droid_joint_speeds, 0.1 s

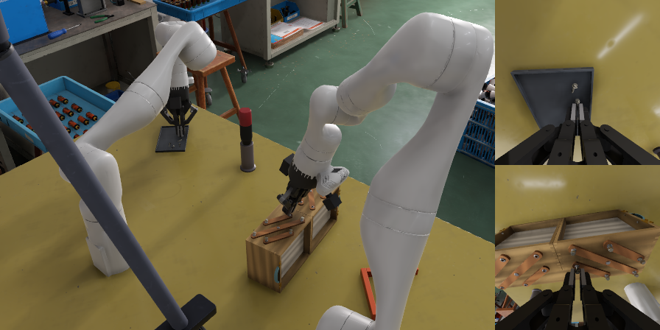R joints 10 29 -40 110 6 35 41, 356 15 163, -3 33 -94, -100 0 3, 6. L joints -11 73 62 59 -54 91 -159, 537 627 30, -21 -18 -96, 65 -76 0, 2. Camera -348 -544 945, 57 56 -60, 68 -73 -4

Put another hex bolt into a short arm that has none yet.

[0.00, 0.00, 0.00, 0.00, 0.00, 0.00, 0.00, 0.93, 0.00, 0.00, 0.00, 0.00, 0.00, 0.00, 0.00, 1.00]
